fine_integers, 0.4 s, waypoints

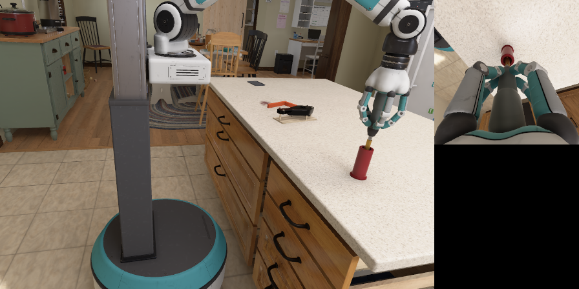R 565 -425 937, 0 2 -100, 18 -98 -2, 24, tips 0 -20 146, 21 -7 146, 12 17 146, -11 15 146, -18 -6 145. Base. Camera -55 -1051 1184, 24 88 -41, 97 -24 6
56465,-42480,93720,-31115,-2845,50,2403,0,-1990,14598,2054,-660,14573,1218,1710,14608,-1133,1543,14590,-1769,-581,14548,0,0,0

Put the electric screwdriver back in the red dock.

56593,-42632,90231,-31272,-2954,162,901,100,1009,12495,-1944,940,10973,-989,-1989,10911,1266,-1659,11390,1991,674,11098,-1,-69,-1
